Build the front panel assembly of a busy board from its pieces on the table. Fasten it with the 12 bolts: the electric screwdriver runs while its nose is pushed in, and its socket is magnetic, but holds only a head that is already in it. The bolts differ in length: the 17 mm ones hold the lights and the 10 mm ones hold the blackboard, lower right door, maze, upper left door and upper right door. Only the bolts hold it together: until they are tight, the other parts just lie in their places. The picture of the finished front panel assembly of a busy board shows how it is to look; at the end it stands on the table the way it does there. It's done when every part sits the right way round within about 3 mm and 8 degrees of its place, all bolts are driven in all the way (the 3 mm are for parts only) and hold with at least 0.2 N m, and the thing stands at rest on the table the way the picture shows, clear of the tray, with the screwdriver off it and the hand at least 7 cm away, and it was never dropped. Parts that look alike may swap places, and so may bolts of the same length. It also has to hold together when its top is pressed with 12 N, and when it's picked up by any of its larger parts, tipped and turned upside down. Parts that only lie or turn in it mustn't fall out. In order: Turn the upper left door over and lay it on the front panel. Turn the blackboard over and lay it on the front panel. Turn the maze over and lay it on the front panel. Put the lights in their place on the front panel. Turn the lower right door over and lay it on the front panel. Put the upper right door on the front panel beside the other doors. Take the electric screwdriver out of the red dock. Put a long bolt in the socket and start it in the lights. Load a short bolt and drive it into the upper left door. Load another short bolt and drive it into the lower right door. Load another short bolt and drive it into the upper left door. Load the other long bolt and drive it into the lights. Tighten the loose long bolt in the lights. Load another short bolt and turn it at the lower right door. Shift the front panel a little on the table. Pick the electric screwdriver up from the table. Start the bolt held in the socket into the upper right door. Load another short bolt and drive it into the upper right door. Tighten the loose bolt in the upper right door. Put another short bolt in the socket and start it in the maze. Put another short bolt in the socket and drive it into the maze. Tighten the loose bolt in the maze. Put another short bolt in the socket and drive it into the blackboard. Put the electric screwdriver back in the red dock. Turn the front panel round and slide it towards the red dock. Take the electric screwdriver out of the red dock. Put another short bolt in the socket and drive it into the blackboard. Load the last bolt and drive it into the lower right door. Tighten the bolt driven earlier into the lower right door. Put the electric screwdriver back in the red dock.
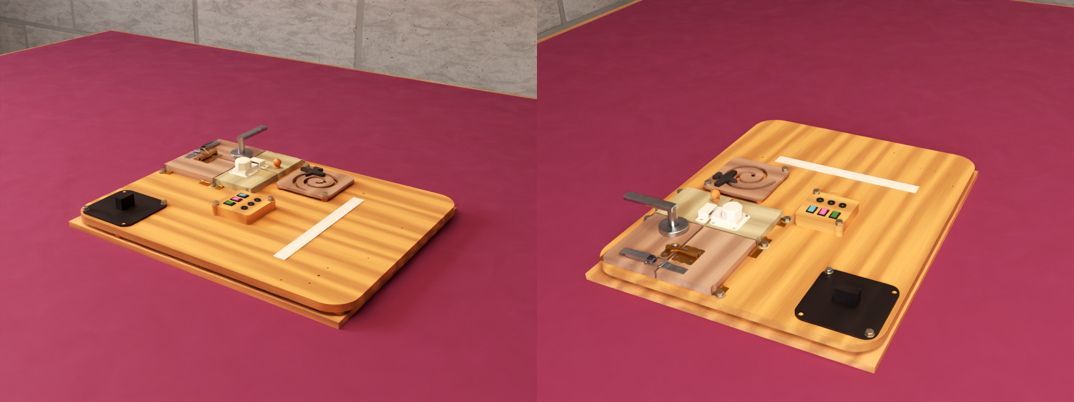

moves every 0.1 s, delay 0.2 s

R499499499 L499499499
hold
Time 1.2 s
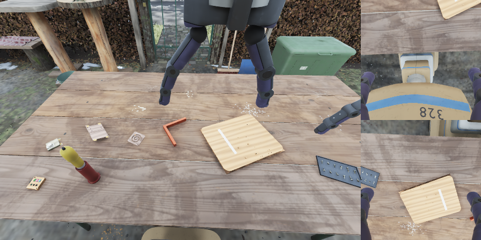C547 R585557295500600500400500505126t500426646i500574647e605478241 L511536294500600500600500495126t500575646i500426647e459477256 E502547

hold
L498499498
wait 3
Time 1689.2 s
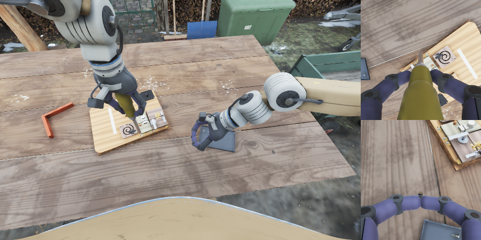C557 R508624309436576502503500600000t500492629i500506630e604557291 L462587313499600499402499520022t500519645i500481646e415500295 E500557

R485498494501503511500 L504493493
R487498494501503511500 L504493494
R487498494501504512500 L504493494
R487498494501504512500 L505493493500501500500
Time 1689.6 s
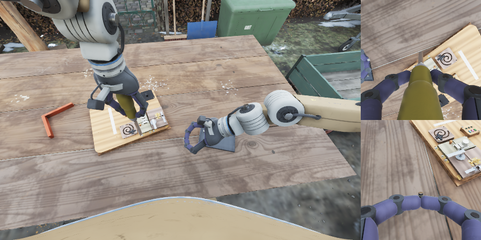C557 R501623307424565506508500600000t500493629i500506630e606565287 L464585310498600499402499520022t500519645i500481646e416498295 E500557

R488498495502503512500 L505493493e506493498
R489498495502502512500i500495498 L504493493
R489499495502502512500 L504493493e505491496
R489499495502503511500 L504493493
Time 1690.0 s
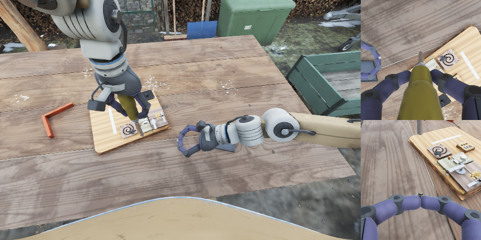C557 R496623306414551511513500599000t500493629i500506630e607573281 L466583308498600499402499521022t500519645i500481646e417497294 E500557

R489498495502503511500 L505493494e506493495
R490499496502502512500i500495497 L508495495
R491499497503502511500 L511497496
R493499497503501511500 L515498497
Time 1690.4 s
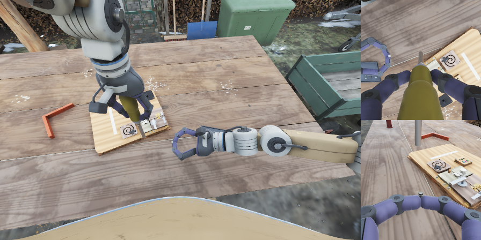C557 R491623304408535515516500599000t500493629i500506630e606580275 L468581306498600499402498521022t500519645i500481646e419493292 E500557

R493499496502501511500 L517499498
R494499497502501511500 L519500498
R494499497502501511500 L519501498
R494499497502501510500 L517503499
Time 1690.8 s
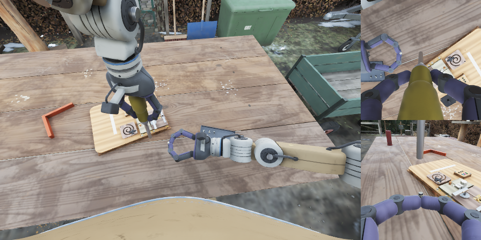C557 R488622304404521517518500598000t500493629i500506630e603586271 L474580305498600499402498521022t500519645i500481646e425493293 E500557

R494499497502501509500 L514505499
R496499498501501506500 L511506498
R498499498501500504500 L509506498
Re497500502 L506504499
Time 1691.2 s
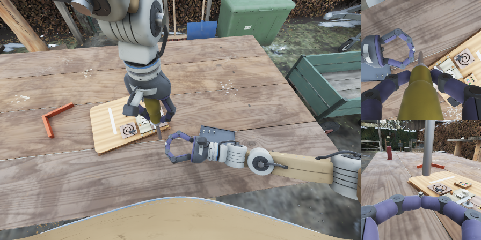C557 R485622303402504519519500598000t500493629i500506630e599591267 L482582305498600499402498521022t500519645i500481646e432495294 E500557

L503502499
R499499499
hold
hold
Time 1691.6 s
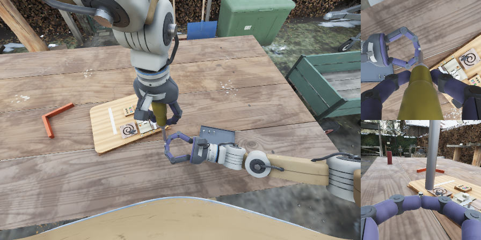C557 R484622303402500519519499598000t500493629i500506630e598592267 L485585305498600499402498521022t500519645i500481646e436497294 E500557

hold
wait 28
L499498497500496500500
L499499495500489500500
L499499494500485500500e500501500
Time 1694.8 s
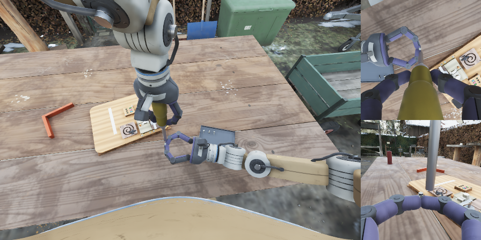C557 R484622303402500519519499598000t500493629i500506630e598592267 L485585305498600499402499520022t500519645i500481646e436497295 E500557

L499499493500484500500
L499500494500484500500
R499498499 L500500496500483500500
L500499498500484500500
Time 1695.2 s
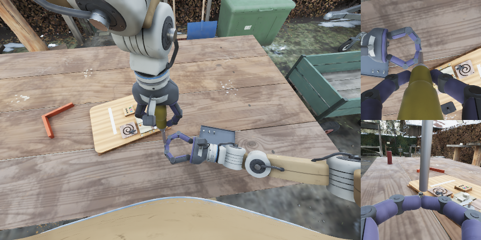C557 R484622303402500519519499598000t500493629i500506630e598592267 L485585302498600499400498498022t500519645i500481646e435497295 E500557

Ri500495498 L500499499500484500500
L500499499500484500500
L500499499500484500500
L500499498501488500500
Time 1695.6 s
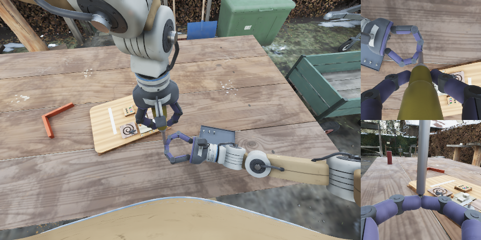C557 R484622303402500519519499598000t500493629i500506630e598592267 L485586302498600498403498477022t500519645i500481646e435499296 E500557

L499498497
L498498497
L498498499
hold
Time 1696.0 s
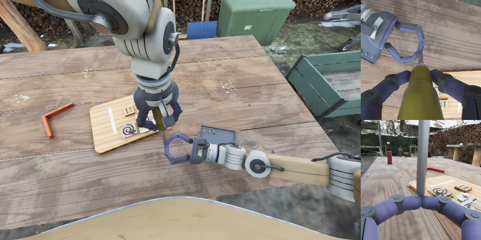C557 R484622302402500519519499598000t500493629i500506630e598592267 L486586302498600499408498461022t500519645i500481646e435500296 E500557

L498499500
L499499500
hold
L500498499
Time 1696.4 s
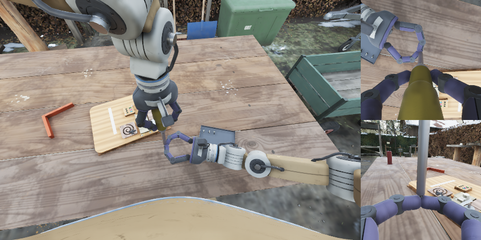C557 R484622303402500519519499598000t500493629i500506630e598592267 L485586302499600499408498461022t500519645i500481646e435500297 E500557

L500498498
hold
L499498498
hold
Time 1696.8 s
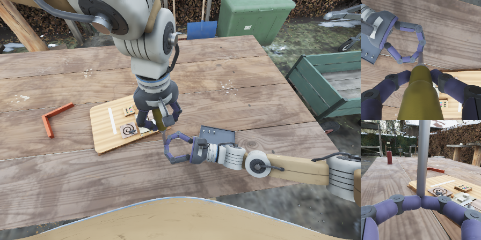C557 R484622303402500519519499598000t500493629i500506630e598592267 L486587302498600499408498461022t500519645i500481646e435500297 E500557

L498498498
hold
L499499499
Rt500504496 L500499500
hold
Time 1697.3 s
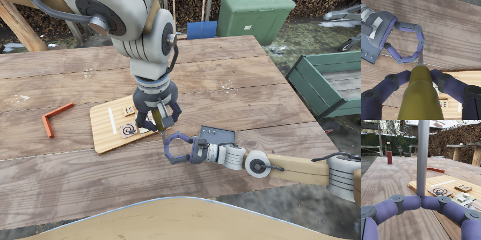C557 R484622302402500519519499598000t500493629i500506630e598592267 L485587302499600499408498461022t500519645i500481646e435500297 E500557

hold
hold
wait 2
L499498499500503500500
L499498498500510500500e500496498
